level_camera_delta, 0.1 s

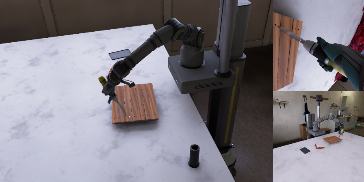R -187 885 1214, -1 65 76, -79 46 -41, 0, tips 56 80 65, 17 27 67, 4 22 55. Base. Camera 1802, -4 59 80, 100 6 0

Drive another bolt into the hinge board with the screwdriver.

R504503499500500500500t499500501i500500493m500504494
